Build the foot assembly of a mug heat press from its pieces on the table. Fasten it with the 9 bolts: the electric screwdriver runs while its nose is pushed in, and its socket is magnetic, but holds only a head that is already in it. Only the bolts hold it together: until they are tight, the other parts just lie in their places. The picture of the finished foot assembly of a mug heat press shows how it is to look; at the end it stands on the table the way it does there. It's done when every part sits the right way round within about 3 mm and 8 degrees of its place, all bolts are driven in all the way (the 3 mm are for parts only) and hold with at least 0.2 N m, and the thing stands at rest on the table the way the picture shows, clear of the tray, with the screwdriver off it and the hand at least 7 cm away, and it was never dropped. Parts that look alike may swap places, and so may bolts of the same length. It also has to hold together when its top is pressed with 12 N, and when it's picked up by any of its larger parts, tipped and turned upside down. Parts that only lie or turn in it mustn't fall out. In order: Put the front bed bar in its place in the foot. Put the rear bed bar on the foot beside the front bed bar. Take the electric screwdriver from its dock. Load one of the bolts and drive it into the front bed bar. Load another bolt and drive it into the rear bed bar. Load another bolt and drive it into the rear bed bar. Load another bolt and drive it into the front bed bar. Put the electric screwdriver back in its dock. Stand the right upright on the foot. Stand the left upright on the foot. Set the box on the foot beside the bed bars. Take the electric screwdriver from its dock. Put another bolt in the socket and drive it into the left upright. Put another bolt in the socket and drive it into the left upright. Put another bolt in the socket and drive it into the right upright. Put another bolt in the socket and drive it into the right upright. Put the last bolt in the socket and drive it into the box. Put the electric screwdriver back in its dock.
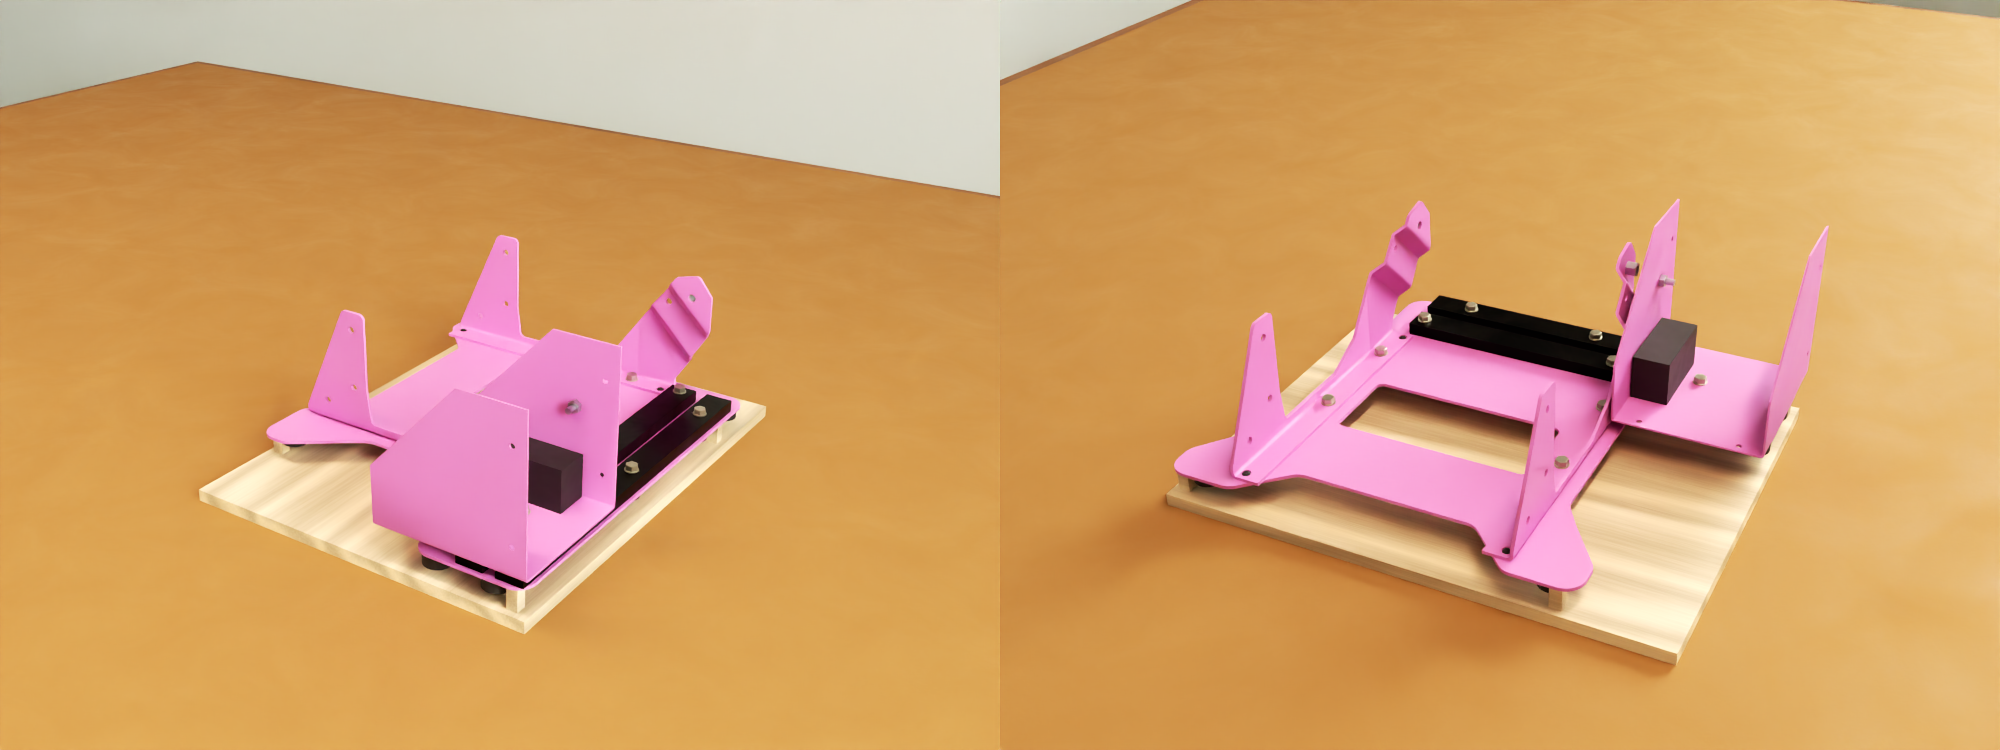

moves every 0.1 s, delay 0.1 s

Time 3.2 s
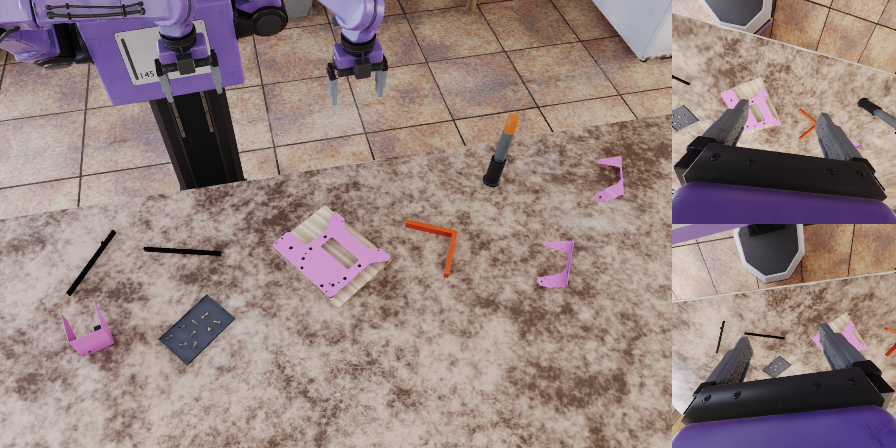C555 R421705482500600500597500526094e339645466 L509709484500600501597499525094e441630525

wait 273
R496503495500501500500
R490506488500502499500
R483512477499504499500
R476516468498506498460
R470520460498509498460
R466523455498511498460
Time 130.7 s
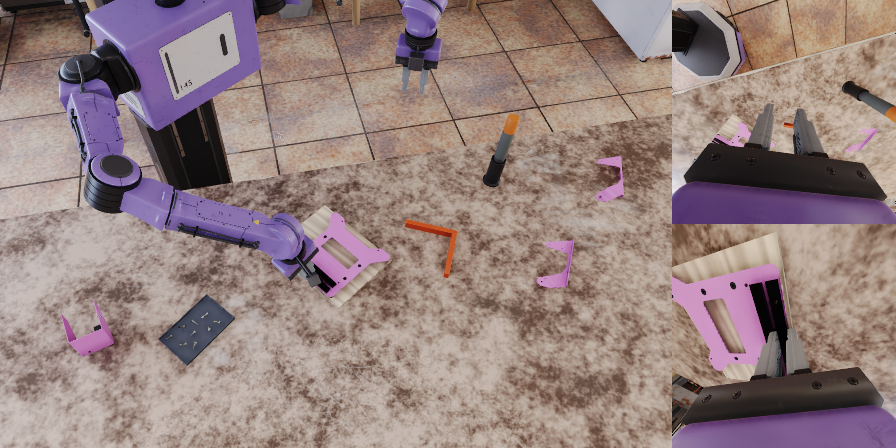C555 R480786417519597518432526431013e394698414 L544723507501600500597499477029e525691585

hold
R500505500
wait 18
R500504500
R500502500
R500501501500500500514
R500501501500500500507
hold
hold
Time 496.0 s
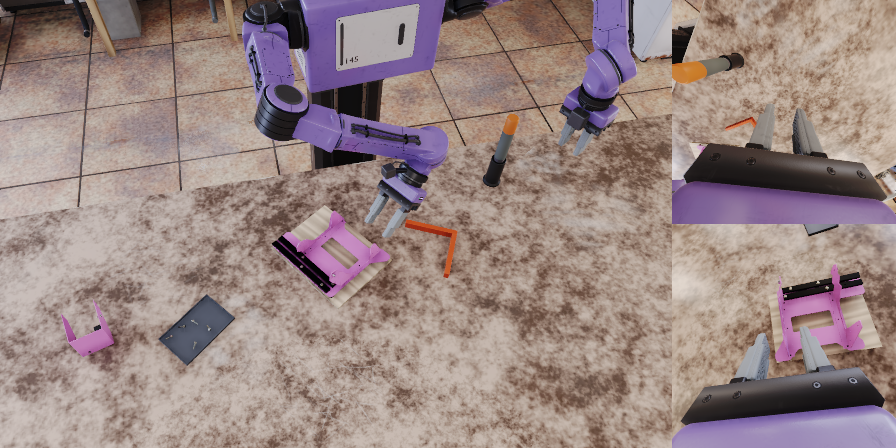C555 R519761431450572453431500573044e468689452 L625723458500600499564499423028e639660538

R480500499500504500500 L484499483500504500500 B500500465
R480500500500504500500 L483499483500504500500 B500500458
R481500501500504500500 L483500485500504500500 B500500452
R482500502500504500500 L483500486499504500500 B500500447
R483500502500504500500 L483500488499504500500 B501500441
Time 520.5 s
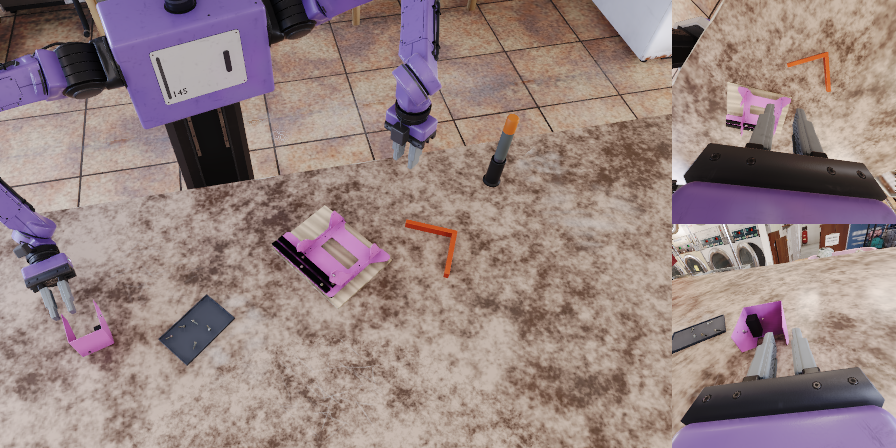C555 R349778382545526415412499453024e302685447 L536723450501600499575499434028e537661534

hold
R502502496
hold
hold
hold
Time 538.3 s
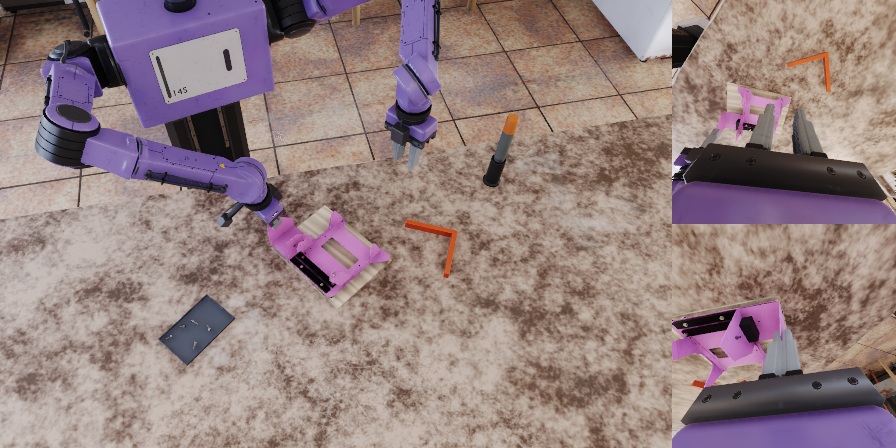C555 R462771442519597518430501571000e381674422 L536723450501600499575499434028e537661534

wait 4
R500500501
R501501502
R501502502
R501503501
hold
R500502500
R500499500
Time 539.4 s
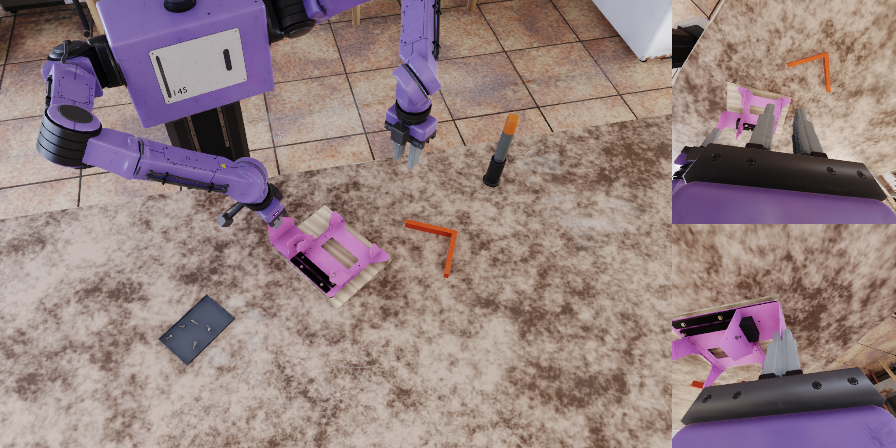C555 R462772443519597518430501571000e381674422 L536723450501600499575499434028e537661534

hold
hold
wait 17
R500498500
hold
R500497500
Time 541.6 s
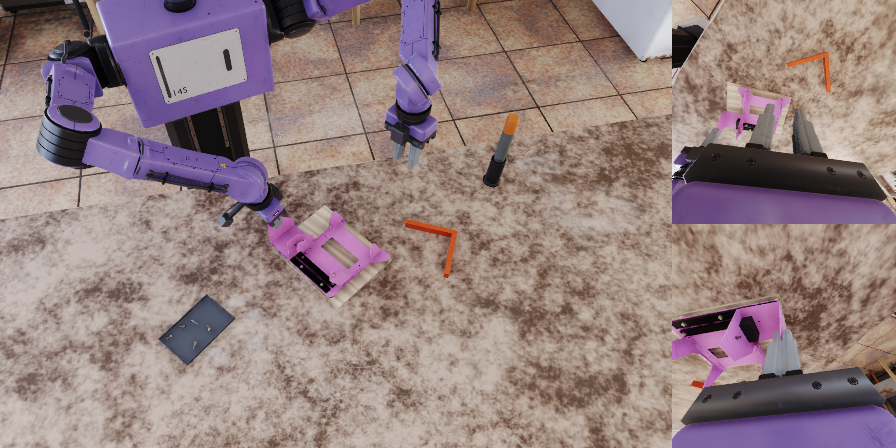C555 R462772443519597518430501571000e381674422 L536723450501600499575499434028e537661534

hold
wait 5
R500500499
hold
R500501499
R500502499
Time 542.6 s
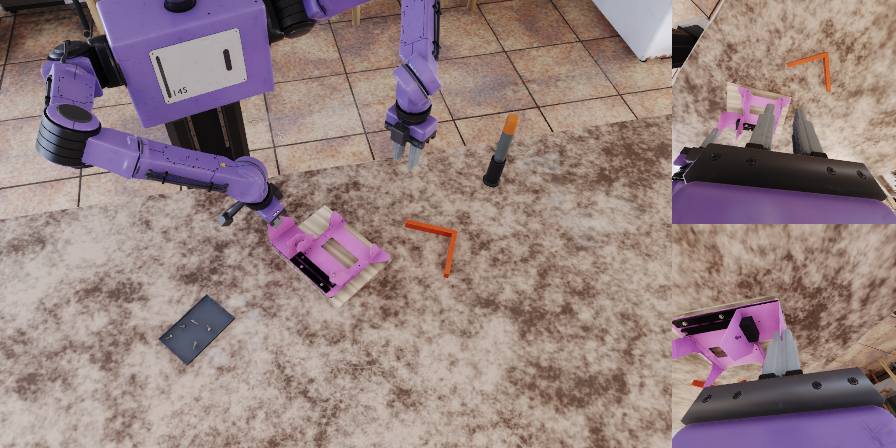C555 R462771443519597518430501571000e381674422 L536723450501600499575499434028e537661534

R500503499
R500503499
R500503500
R500499500
hold
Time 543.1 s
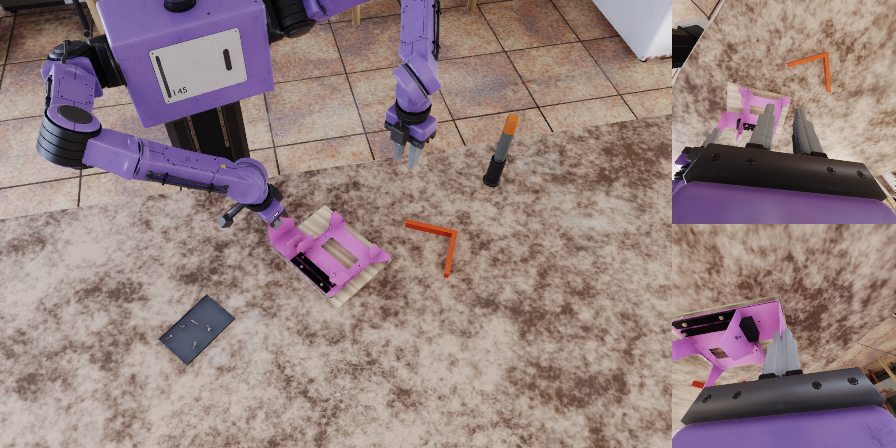C555 R462772443519597518430501571000e381675422 L536723450501600499575499434028e537661534

hold
hold
hold
hold
hold
hold
hold
R500500500
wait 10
R500500499500500500518
hold
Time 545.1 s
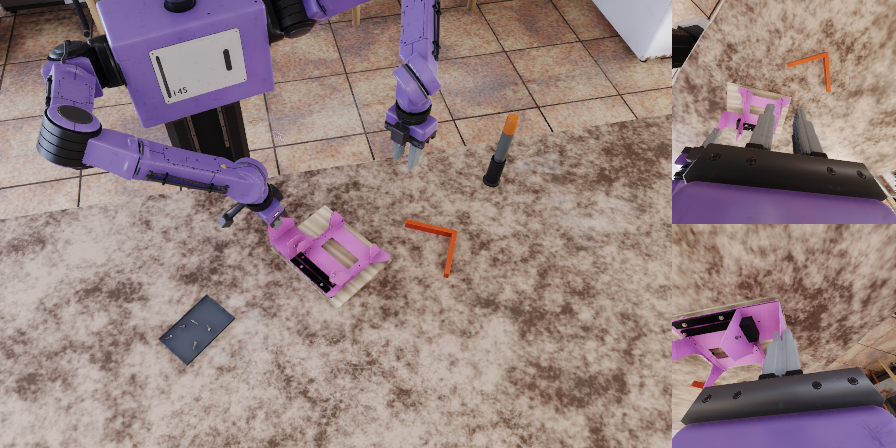C555 R462772443519597518430501571000e381675422 L536723450501600499575499434028e537661534

hold
hold
R499498500
R498491499
R496483497
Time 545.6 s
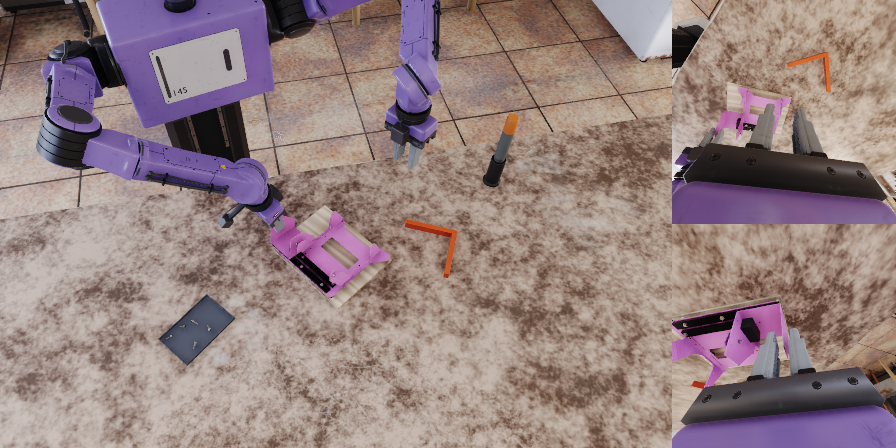C555 R462771442519597518430501571018e381674422 L536723450501600499575499434028e537661534

R495474496
R494468496
R494466497
R496466497500500500526
R497471497
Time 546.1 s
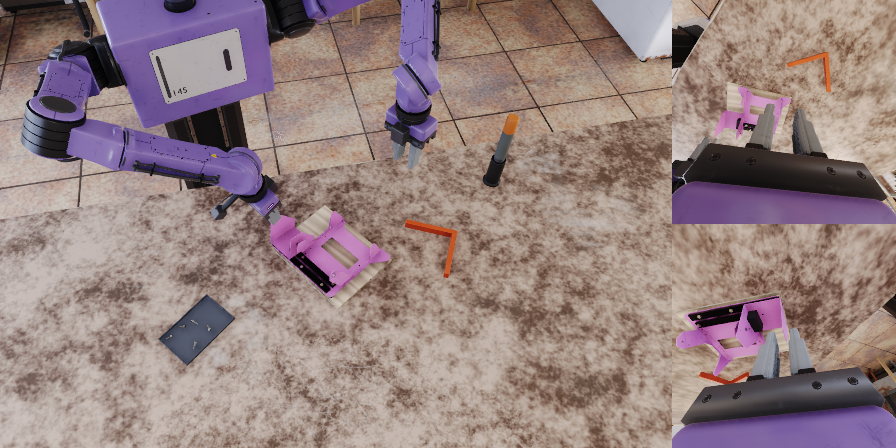C555 R460761441519597518430501571018e377670422 L536723450501600499575499434028e537661534

R499476498
R500484499
hold
hold
hold
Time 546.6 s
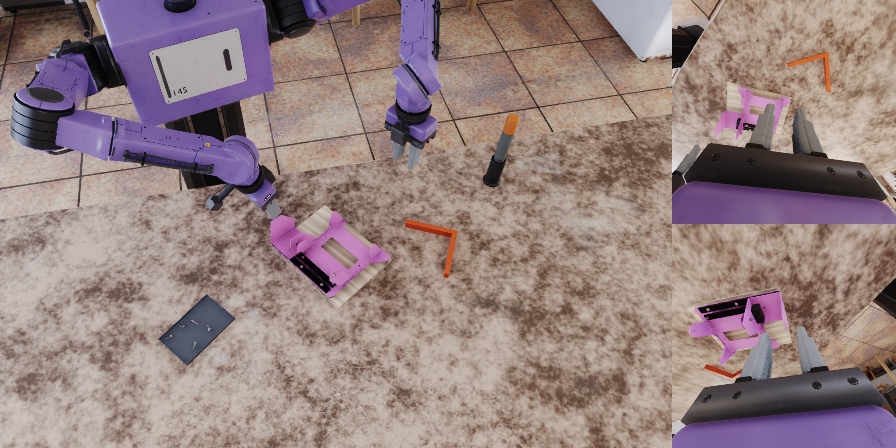C555 R460753440519597518430501571044e373666423 L536723450501600499575499434028e537661534

hold
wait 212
R500503501499500501480
R503511504498500502500
R505521506496499504500
R506530508494499506500
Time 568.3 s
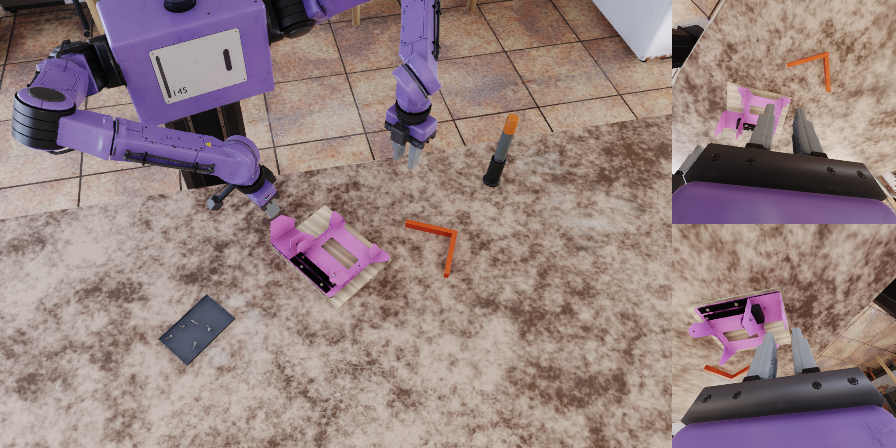C555 R460755441518597517430501571024e376666423 L536723450501600499575499434028e537661534

R506535508493499507500
R505536507494500507500
R504533506495500505500
R503527504
R502520503
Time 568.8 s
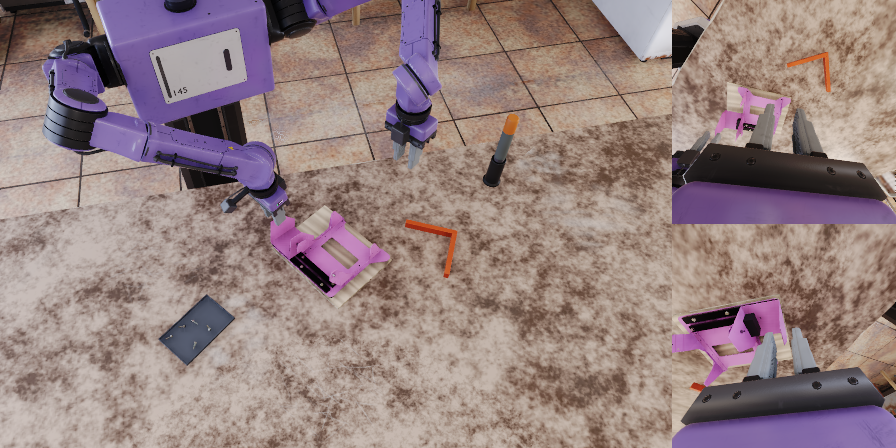C555 R462767443510599510429500571024e386669426 L536723450501600499575499434028e537661534

hold
hold
hold
hold
R500500500500500500476
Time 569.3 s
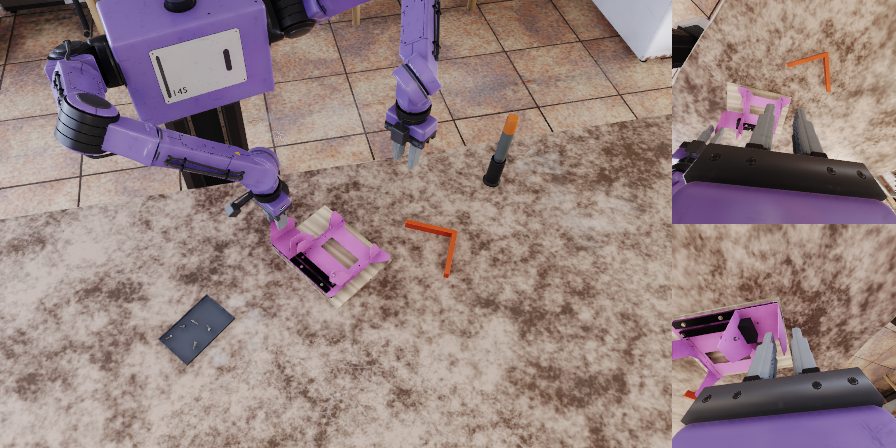C555 R463772444509599509429500571024e389671426 L536723450501600499575499434028e537661534

hold
hold
hold
hold
hold
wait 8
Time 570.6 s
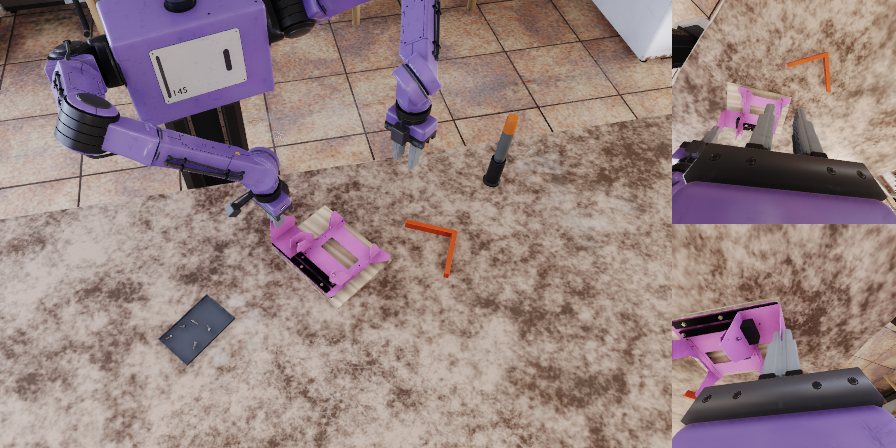C555 R463772444509599509429500571000e389671426 L536723450501600499575499434028e537661534

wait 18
R499500499502500499500
R498499498503500498500
R496498497504500496500
R496498496505500495500
R496498496505500494500
R496499497505500495500
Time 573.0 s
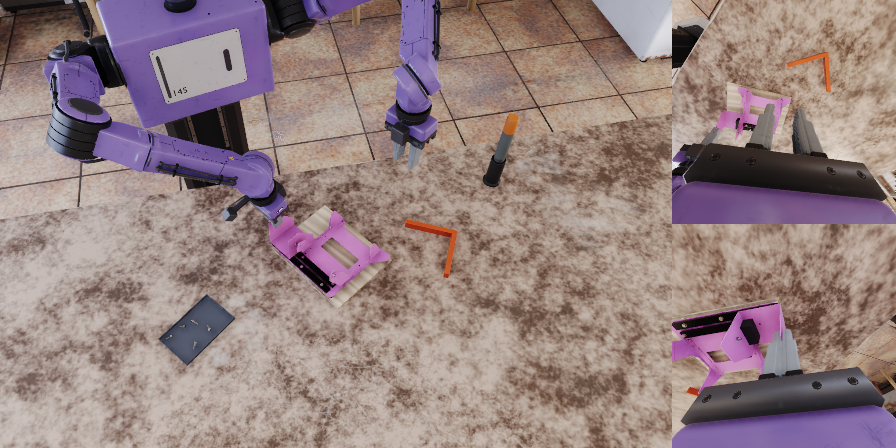C555 R462772443513598513429500571000e386672424 L536723450501600499575499434028e537661534

R497500497504500496500
R499501498503500497500
hold
hold
hold
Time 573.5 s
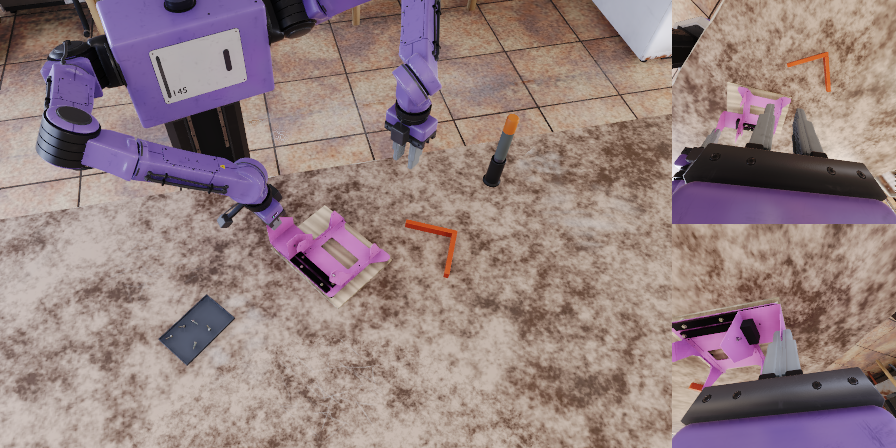C555 R461772442518597518429500571000e381675422 L536723450501600499575499434028e537661534

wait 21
R499499500
hold
R499500500
R499501499
R500502500
R500503500
R500500500
hold
hold
hold
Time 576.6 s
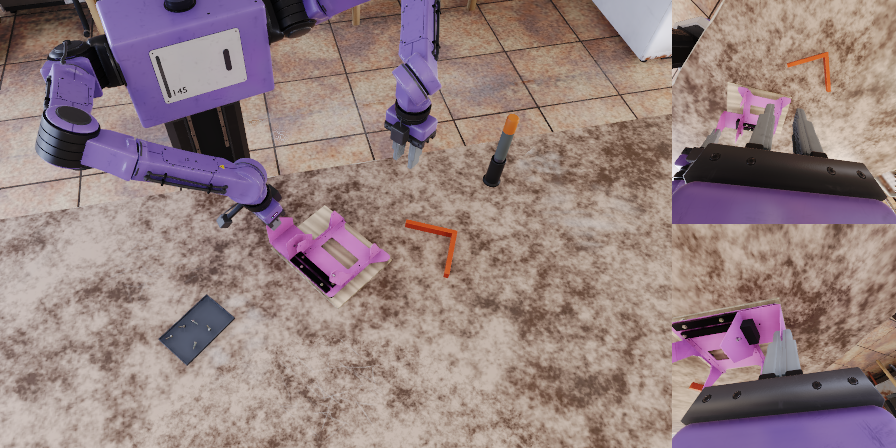C555 R461772442518597518429500571000e381675422 L536723450501600499575499434028e537661534

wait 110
R500499499
R499499498
R499500498
R500501499
R500502500
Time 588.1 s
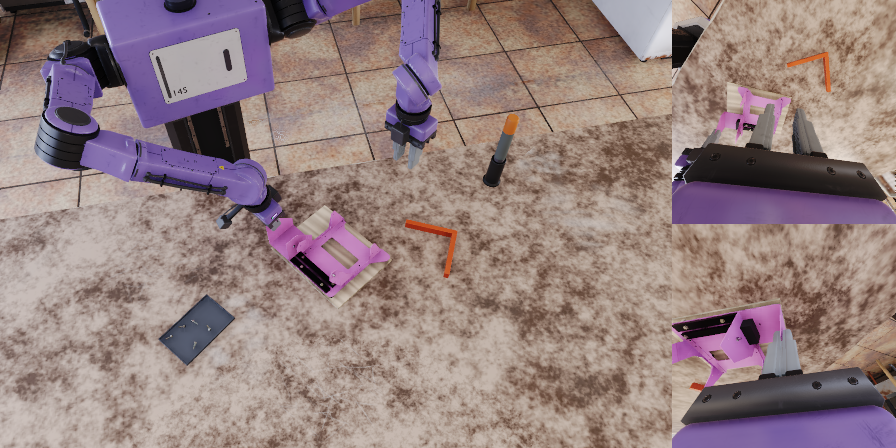C555 R461772442518597518429500571000e380675421 L536723450501600499575499434028e537661534

R500503500
R500500500
hold
hold
hold
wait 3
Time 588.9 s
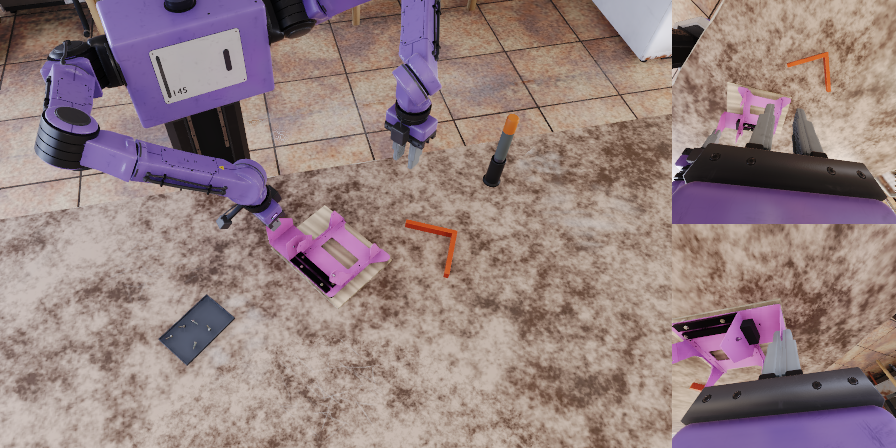C555 R461772442518597518429500571000e380675421 L536723450501600499575499434028e537661534

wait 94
R500500500500500500518
hold
hold
hold
R499499500
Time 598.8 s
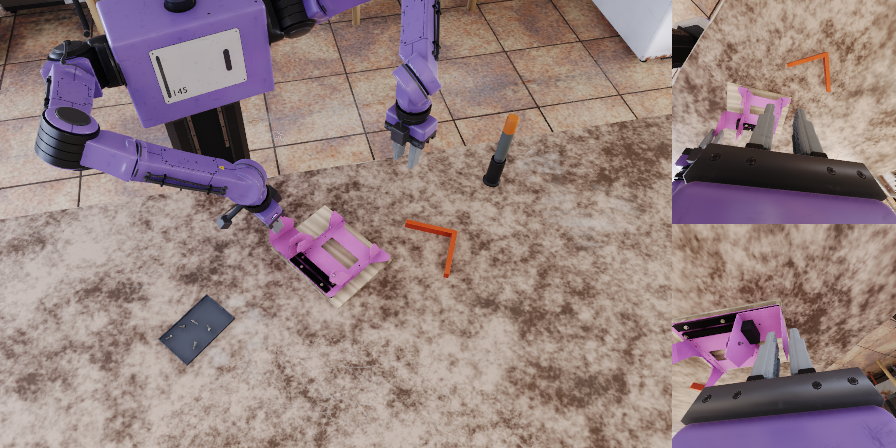C555 R461772442518597517429500571018e380675421 L536723450501600499575499434028e537661534

R498492499
R497484497
R496474496
R496469495
R496466496
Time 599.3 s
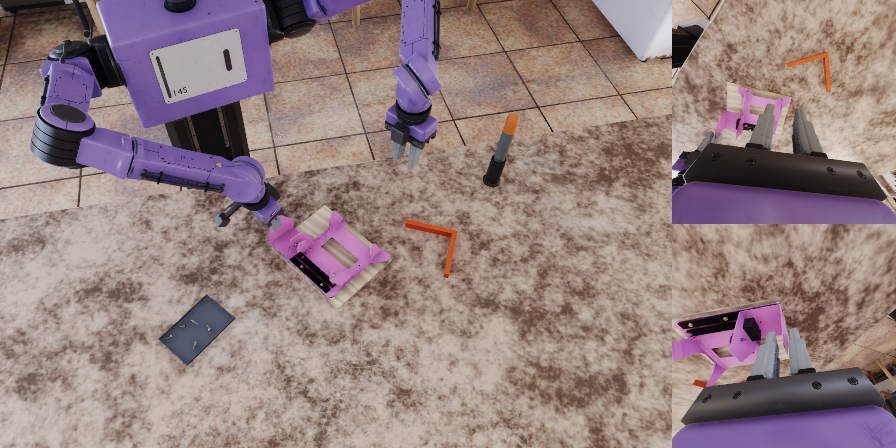C555 R460767441518597517429501571018e377672422 L536723450501600499575499434028e537661534

R496467497501500500526
R497470497
R497475498
R498483499
hold
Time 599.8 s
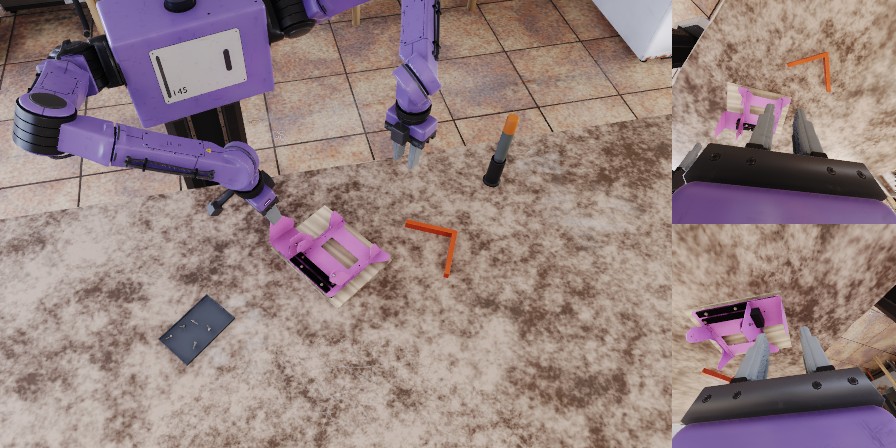C555 R459755439518597518429500571044e373667422 L536723450501600499575499434028e537661534

hold
hold
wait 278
R500497500 L502500502500499500500
R499489499 L510500507500497500500
R495480496499500500500 L521500514500494500528
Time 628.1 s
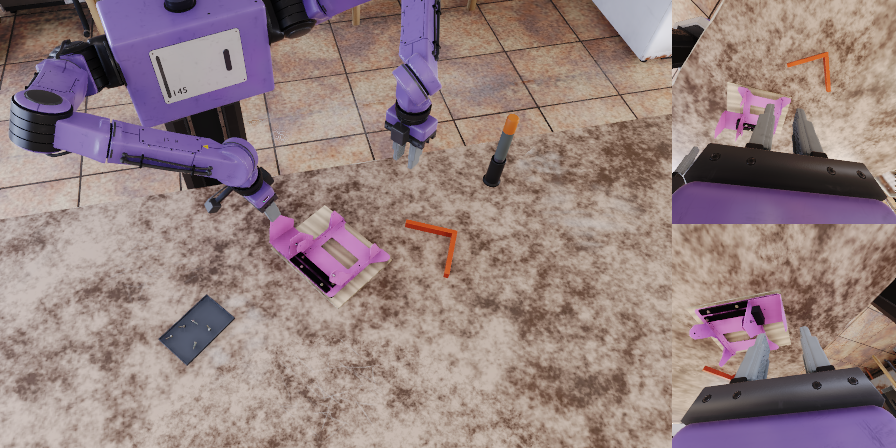C555 R459753439518597518429500571044e372666423 L536723450501600499575499434028e537661535

R487471489499500501500 L534499522500490500500
R477468482498500502500 L545498528500485500500
R466471474498500502500 L552499533500480500500
R457476468497500503500 L556499537500476500500
R451481462497500503500 L558500539501472500500
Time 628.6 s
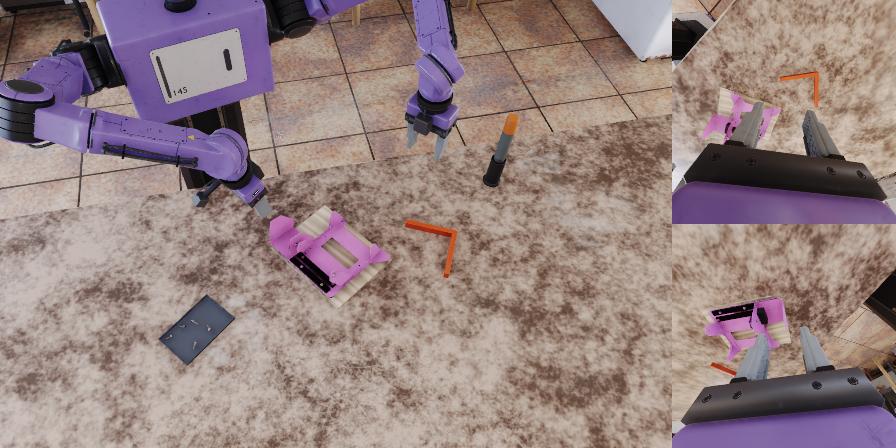C555 R453744435517597516429501570044e365661424 L549723459501600499584499446056e539664542

R449484460497500504500 L559500540501470500500
R448486459496500505500 L559500540501469499500
R448487459496500505500 L559499539501469499500
R448487459496500505500 L560499539501469499500
R447487459496500505500 L560498538501470500500
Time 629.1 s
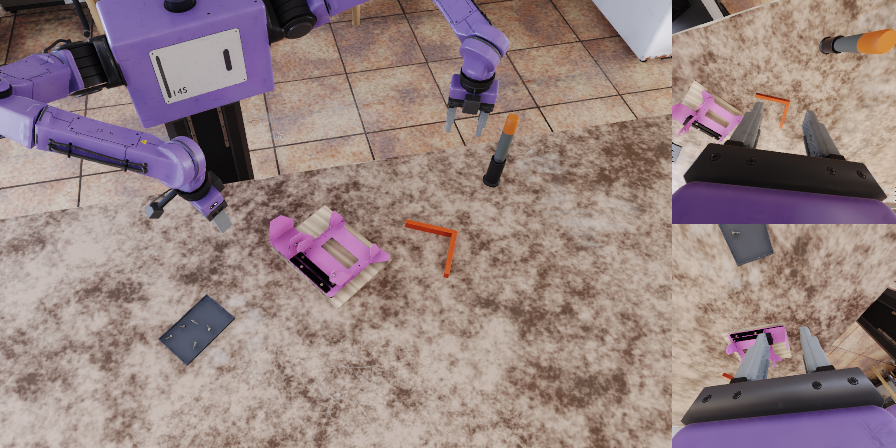C555 R432736418512599511429501570044e344658427 L574723475501600499599499487056e541672553

R447487460495500506500 L558499537501472500500
R447486461495500506500 L554499535501476499500
R447486460495500505500 L549499532501481499500
R447486460496500505500 L541501527501485499500
R448486460496500505500e478497514 L530507519500490499500
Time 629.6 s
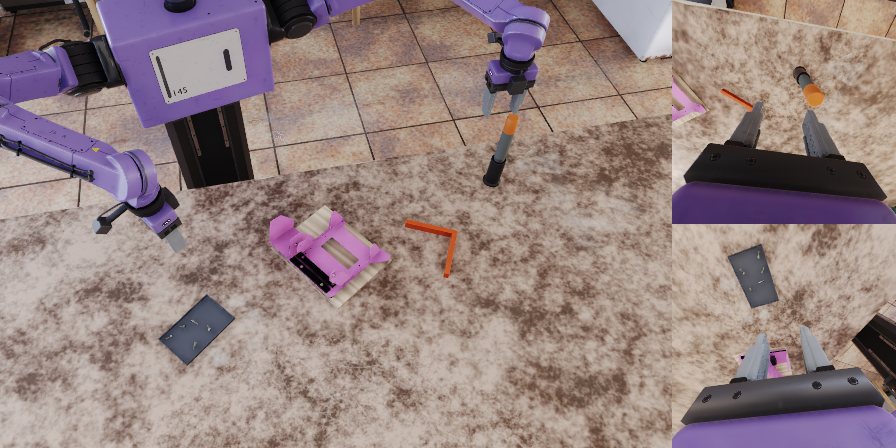C555 R411731402507600505429501570044e331658433 L596723490500600500598500521056e541673552

R450486461496500505500 L520511512500494499500
R453486463 L511511506500497499500
R458487466497500503500
R463489471498500503500
R470491477
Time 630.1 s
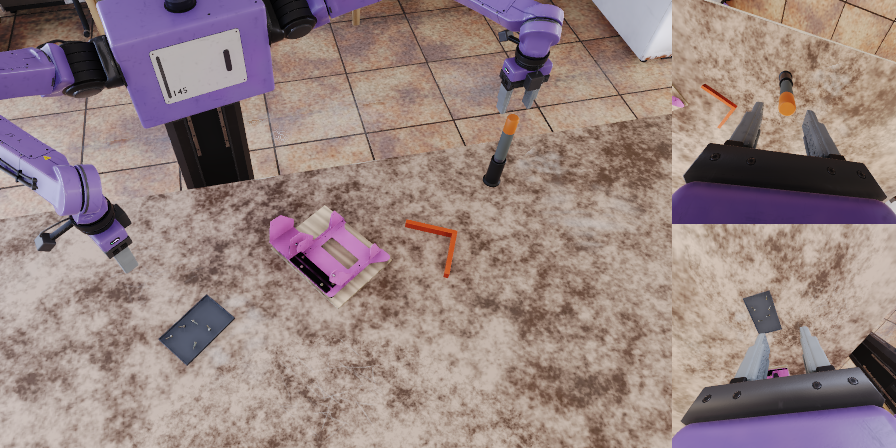C555 R393725387502600501429501570044e324658437 L603726494501600500596499528056e542674551

R480495485
hold
hold
hold
hold
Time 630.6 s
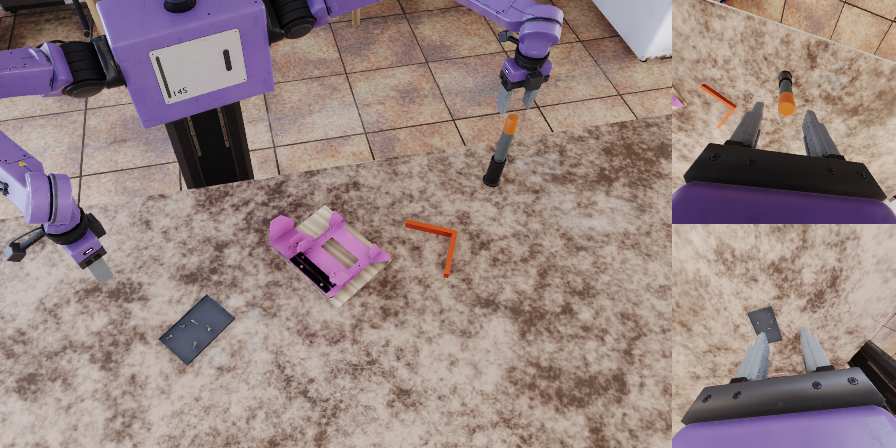C555 R386724383501600500429500570044e323658437 L602726494501600500596499528056e542674552

hold
hold
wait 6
L500500500500500500494
L502506499
L504515499
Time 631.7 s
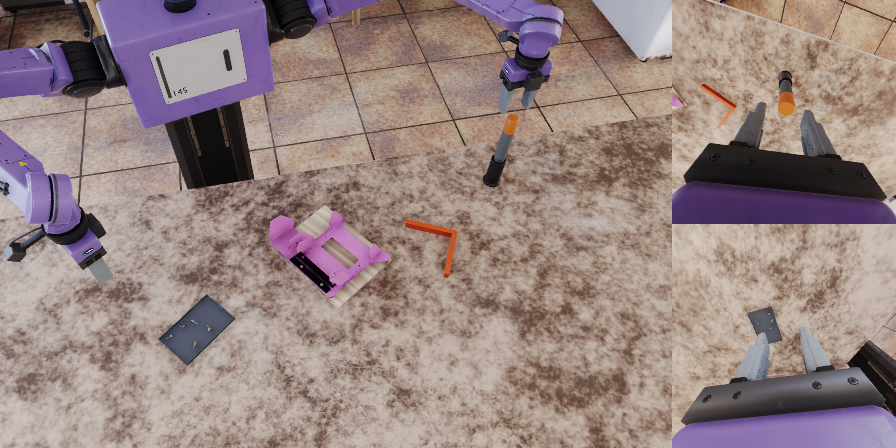C555 R386724383500600500429500570044e323658437 L603726494501600500596499528050e542675551

L505526498
L504534498
L503539499
L501541500
L500541501
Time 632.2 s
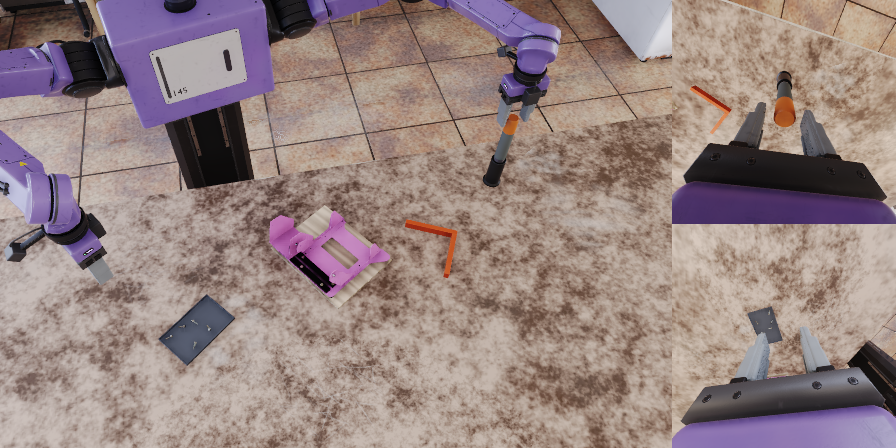C555 R386724383500600500429500570044e323658437 L604739493501600500596499528050e543678550

L500539501
L500533500
L500526499
L501517499
L500509500
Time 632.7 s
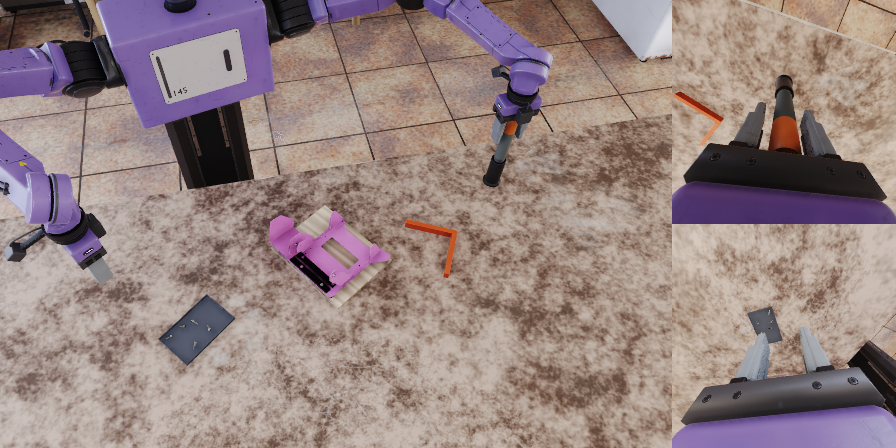C555 R386724383500600500429500570044e323658437 L604751493501600500596499528050e544682549

hold
hold
L500500500
L500500500500500500460
L500500500500500500460
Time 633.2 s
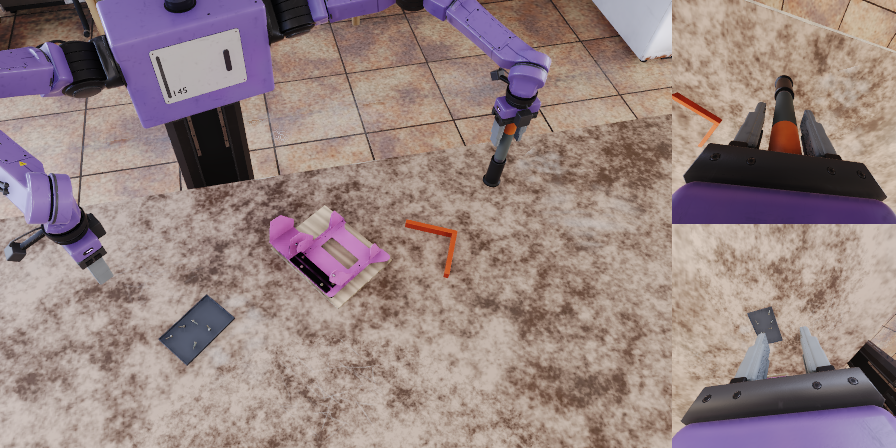C555 R386724383500600500429500570044e323658437 L604753493501600500596499528038e544682549

L500500500500500500462
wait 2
L500493499
L500483499
L500469499
L500456500
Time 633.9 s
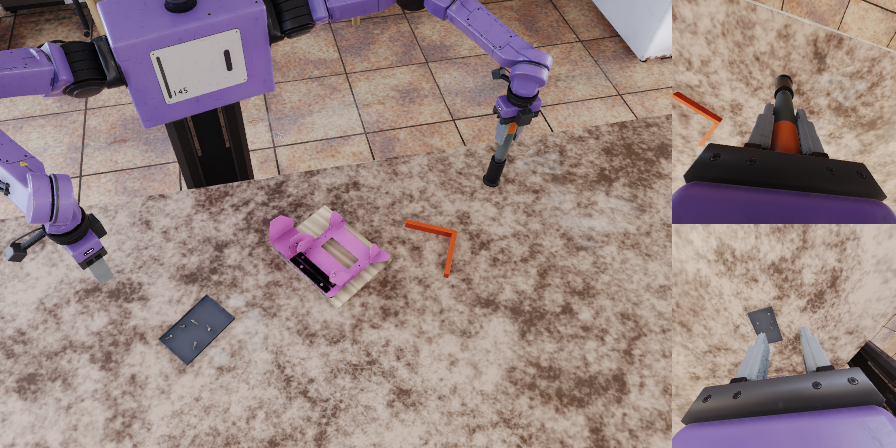C555 R387724382500600500429500570044e323658437 L605749493501600500596499528030e543681549

L499449501
L499446501
L499447500
L498450500
L498456500
